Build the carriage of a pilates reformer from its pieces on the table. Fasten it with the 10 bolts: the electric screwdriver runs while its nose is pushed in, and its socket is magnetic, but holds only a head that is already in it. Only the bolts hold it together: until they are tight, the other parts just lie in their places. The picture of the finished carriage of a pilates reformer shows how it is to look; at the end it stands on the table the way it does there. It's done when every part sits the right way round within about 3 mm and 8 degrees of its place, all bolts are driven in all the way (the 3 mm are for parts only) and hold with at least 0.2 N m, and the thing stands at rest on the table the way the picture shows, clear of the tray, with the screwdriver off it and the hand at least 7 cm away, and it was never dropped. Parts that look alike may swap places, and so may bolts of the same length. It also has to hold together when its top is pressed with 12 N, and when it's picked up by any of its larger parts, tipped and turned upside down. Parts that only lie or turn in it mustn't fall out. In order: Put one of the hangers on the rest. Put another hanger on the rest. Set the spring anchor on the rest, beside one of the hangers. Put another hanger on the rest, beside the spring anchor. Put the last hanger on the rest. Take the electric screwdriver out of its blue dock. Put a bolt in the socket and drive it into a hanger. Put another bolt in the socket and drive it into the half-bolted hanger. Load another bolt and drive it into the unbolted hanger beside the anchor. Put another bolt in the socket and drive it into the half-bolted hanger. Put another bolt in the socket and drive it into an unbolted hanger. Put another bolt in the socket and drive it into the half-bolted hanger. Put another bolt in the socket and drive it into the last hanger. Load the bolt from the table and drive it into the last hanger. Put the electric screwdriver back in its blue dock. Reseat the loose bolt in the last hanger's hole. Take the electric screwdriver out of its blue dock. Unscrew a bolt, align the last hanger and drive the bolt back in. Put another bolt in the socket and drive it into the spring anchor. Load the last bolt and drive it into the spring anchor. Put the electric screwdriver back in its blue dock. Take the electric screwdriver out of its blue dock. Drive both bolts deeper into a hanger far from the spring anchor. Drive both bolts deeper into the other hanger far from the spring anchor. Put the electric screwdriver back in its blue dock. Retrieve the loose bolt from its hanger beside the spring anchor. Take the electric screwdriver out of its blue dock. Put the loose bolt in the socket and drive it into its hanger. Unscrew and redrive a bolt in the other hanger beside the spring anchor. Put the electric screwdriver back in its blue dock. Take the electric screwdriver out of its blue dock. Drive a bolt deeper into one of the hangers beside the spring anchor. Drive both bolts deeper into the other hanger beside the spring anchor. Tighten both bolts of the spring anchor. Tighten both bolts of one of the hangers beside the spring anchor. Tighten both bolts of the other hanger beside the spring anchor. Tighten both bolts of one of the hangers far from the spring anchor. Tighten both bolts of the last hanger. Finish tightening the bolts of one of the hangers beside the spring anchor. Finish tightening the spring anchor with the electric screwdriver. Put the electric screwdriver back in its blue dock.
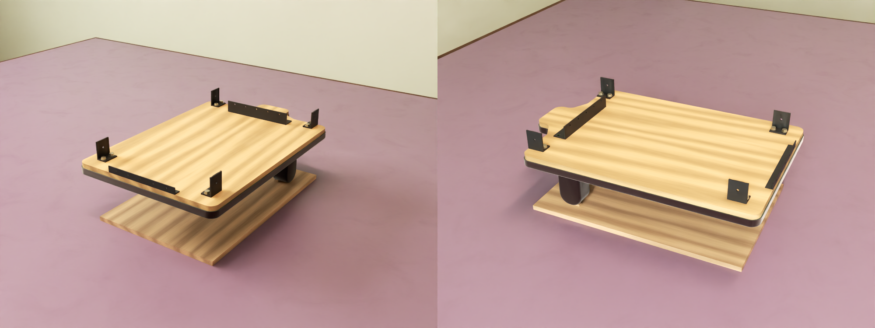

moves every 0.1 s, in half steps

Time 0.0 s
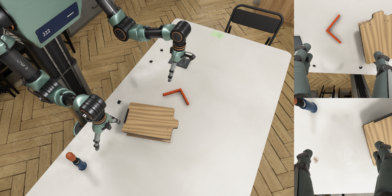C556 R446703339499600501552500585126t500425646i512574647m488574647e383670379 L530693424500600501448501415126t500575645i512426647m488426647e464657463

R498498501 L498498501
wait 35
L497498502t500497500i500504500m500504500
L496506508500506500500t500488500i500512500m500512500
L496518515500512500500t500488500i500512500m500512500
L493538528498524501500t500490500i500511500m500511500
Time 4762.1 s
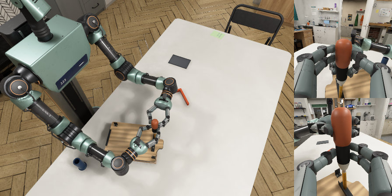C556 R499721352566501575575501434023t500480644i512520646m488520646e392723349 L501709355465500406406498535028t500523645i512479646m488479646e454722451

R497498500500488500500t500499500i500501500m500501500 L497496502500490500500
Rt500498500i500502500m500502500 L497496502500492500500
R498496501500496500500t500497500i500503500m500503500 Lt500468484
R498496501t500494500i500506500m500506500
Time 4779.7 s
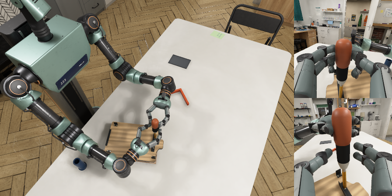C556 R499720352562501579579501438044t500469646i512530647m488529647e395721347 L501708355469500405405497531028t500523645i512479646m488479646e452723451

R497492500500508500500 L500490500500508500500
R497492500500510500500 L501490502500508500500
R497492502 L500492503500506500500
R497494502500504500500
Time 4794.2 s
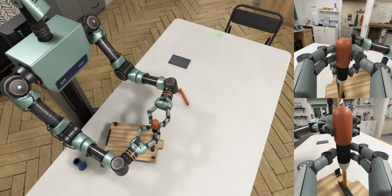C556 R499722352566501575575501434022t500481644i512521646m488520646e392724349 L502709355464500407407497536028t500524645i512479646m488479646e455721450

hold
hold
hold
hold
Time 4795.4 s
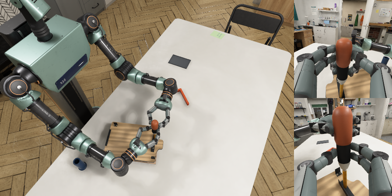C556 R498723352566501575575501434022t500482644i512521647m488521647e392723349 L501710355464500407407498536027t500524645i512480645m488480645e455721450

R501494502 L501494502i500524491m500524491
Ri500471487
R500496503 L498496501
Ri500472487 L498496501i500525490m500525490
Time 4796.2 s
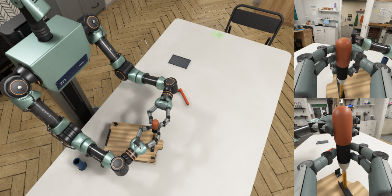C556 R499722352566501575575501434022t500481644i512521646m488520646e392724349 L502710355464500407407497536027t500523644i512479646m488479646e455721450

hold
hold
hold
R498498501500496500500t500517493i500484494m500484494 L497498500500496500500
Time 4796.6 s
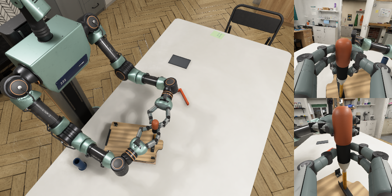C556 R499722352566501575575501434022t500481644i512521646m488520646e392724349 L502709355464500407407497536027t500523644i512479646m488479646e455721450

R500498503500490500500t500502500i500498500m500498500 L497496500500490500500
R500498503500488500500t500499500i500501500m500501500 L496496501500488500500
R500496503t500497500i500502500m500502500 Lm500525489
Rt500496500i500503500m500503500
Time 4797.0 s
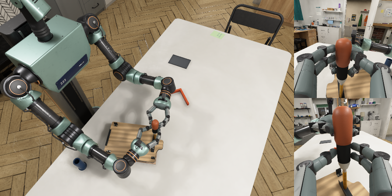C556 R499722352562501579579501438028t500479644i512524647m488523647e395721347 L502709355470500405405497530027t500523644i512479646m488479646e452723451

R500494503t500492501i500506500m500507500 L498494501
R498494501t500492501i500506500m500507500
R498494501m500505500 L498494504
R496494501 L498492504
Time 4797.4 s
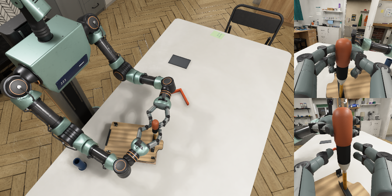C556 R499721352562501579579501438042t500471645i512529647m488530647e395721347 L502709355470500405405497530027t500523644i512479646m488479646e452723451

R497494502t500498500
R497494502 L498490501
R497492502 L498488501
R497492502 L496486501
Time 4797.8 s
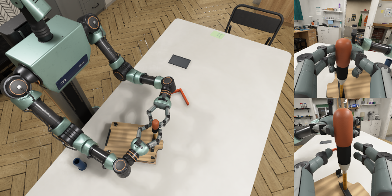C556 R499720352562501579579501438044t500469645i512530647m488530647e395721347 L502709355470500405405497530027t500523644i512479646m488479646e452723451

R497492502500504500500 L496486501499504498500i500526489
R497492502500508500500 L498488501499508498500
R497490502500510500500 L501490502500510500500
L500496503
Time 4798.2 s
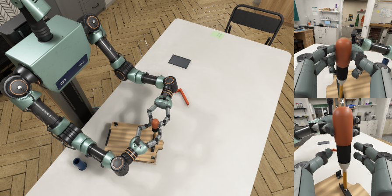C556 R499719352566501575575501434044t500469645i512530647m488530647e393723349 L502707355465500406406497535027t500523644i512479646m488479646e455721450

R498494501500504500500 L498496501500504500500
hold
R497498502
hold
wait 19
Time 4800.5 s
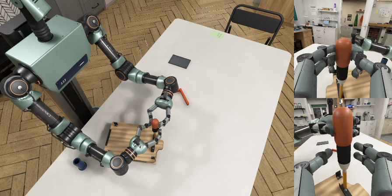C556 R499719352566501575575501434044t500469645i512530647m488530647e392724349 L502707355464500407407497536027t500523644i512479646m488479646e456721450

R498496501498498501500
hold
Rt500505500i500495500m500494500
R499500498 L497498500
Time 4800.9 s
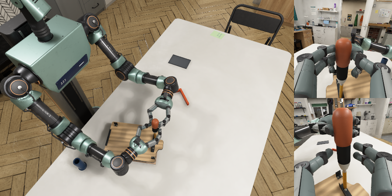C556 R499719352566502575575501434040t500471645i512528647m488528647e392723349 L502707355464500407407497536027t500523644i512479646m488479646e456721450

Ri500495500
Rt500504500i500495500m500494500 L499498498
Rt500504500i500495500m500494500
Rt500504501i500495500m500494500
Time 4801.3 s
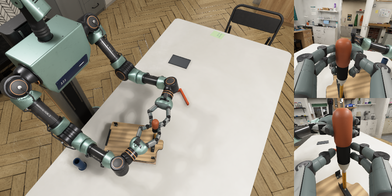C556 R499719352566502575575501434029t500477645i512523647m488522647e393723349 L502707354464500407407497536027t500523644i512479646m488479646e456720450

Rt500504501i500494500m500499500
Rt500505500i500500499
Rt500511496i500491497m500490497
Rt500523490i500481493m500479492
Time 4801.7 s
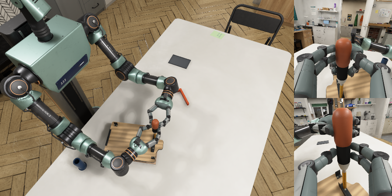C556 R499719352566502575575501434025t500480646i512522647m488521647e393723349 L502707354464500407407497536027t500523644i512479646m488479646e456720450

Rt500532482i500471488m500470487
hold
Rt500532482i500472488m500471487
hold
Rt500531483
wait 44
R496498501 L497498502
R496500501
L498500501
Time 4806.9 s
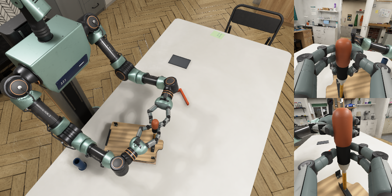C556 R499719352566502575575501434022t500481645i512521646m488520647e392723349 L502707354464500407407497536027t500523644i512479646m488479646e456721450

R497502500 L500500503
R498502501 L500502503
R498502501 L500502503
R498502501 L498502501m500525489
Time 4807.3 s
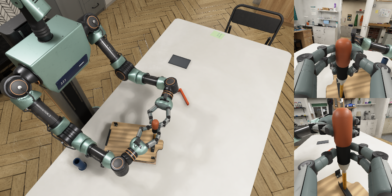C556 R499720352566502575575501434022t500481645i512521647m488520647e392723349 L502708354464500407407497536027t500523644i512479646m488479646e456721450

hold
R496500501 L498500501
R497500502 L498500501
R497504502m500470487 L498504501
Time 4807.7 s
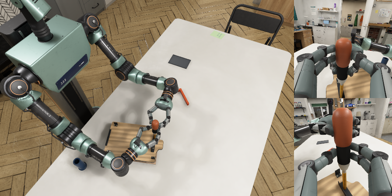C556 R499720352566502575575501434022t500481645i512521647m488520647e392723349 L502709354464500407407497536027t500523644i512479646m488479646e456720450

R497508502 L497508502
R498512501 L498512501
R498514501 L498514501
hold
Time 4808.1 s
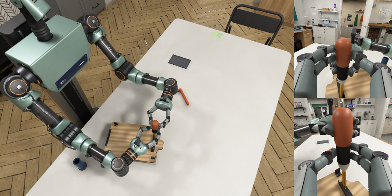C556 R499721352566502575575501434022t500481645i512521646m488520647e393723349 L502710354464500407407498536027t500523644i512479646m488479646e456721450

L501508502
R497504500 L500504500
R498500501 L499500498
R498496501i500471487 L497494500i500525490
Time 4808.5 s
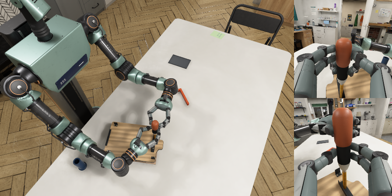C556 R499722352566502575575501434022t500481645i512521647m488520647e393723349 L502710354464500407407498536027t500523645i512479646m488480645e456721450

R498494501m500470486 L497494502m500524490
hold
hold
hold
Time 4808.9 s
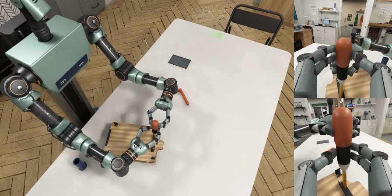C556 R499721352566502575575501434022t500481645i512521647m488520647e392723349 L502709354464500407407497536027t500523645i512479646m488479646e455721450

hold
hold
hold
hold
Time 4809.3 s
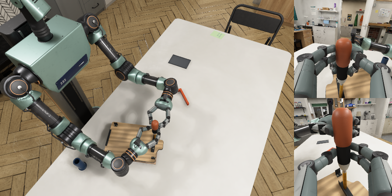C556 R499721352566502575575501434022t500481645i512521647m488520647e392723349 L502709354464500407407497536027t500523644i512479646m488479646e455721450

hold
hold
R498502501 L498502501
R498504501 L498504501
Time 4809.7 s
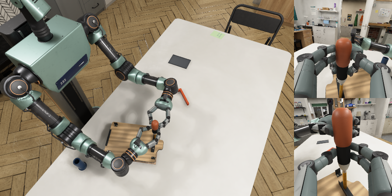C556 R499721352566502575575501434022t500481645i512521647m488520647e392723349 L502710354464500407407497536027t500523644i512479646m488479646e455721450

R498508501 L498506501
R498508501 L500508500
Rt500530484
R498502501 L501500502m500525490
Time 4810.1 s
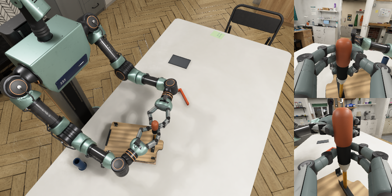C556 R499722352566502576575501434022t500482644i512521647m488521647e393723349 L502711354464500407407498536027t500523645i512480646m488480645e455721450

R500496500 L500496503i500524491
R500494500 L500494503t500467483m500523491
R500494500 L500494503i500523491
R498494501m500469486 L500494503i500524490m500524490
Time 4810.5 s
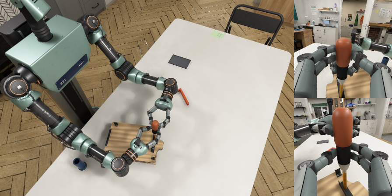C556 R499721352566502575575501434022t500481644i512521647m488520647e393723349 L502710354464500407407497536027t500523644i512479646m488479646e455721450

Lt500468484i500525490
hold
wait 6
R498500501 L498500501
R497502500 L498502501
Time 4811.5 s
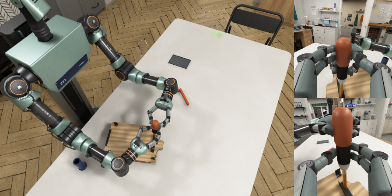C556 R499721352566502575575501434022t500481644i512521647m488520647e393723349 L502709355464500407407497536027t500523644i512479646m488479646e456721450

R497506500 L498506501
R497510500 L498508501
L500508503
L501504502
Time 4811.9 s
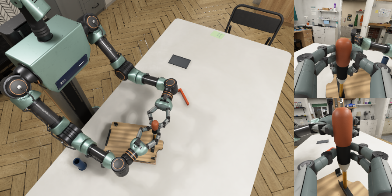C556 R499722352566502575575501434022t500481644i512521647m488520647e393723349 L502710355464500407407498536026t500523644i512479646m488479646e455721450

R498500501 L501500502
R498496501 L500496500
R498492501t500530485 L498494501
L498492501
